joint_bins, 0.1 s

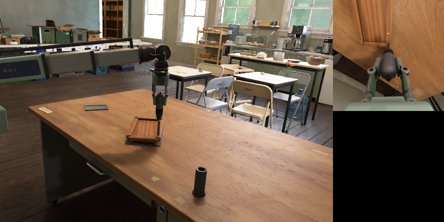R joints 31 98 165 165 0 -98 101, 719 -409 220, 0 -1 -100, 74 -67 1, 34. Torso joints 610. Base. Camera -147 -1303 578, 68 66 -31, 71 -70 6

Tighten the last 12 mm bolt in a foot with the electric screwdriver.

128 128 128 128 128 128 128 65 128 128 128 128
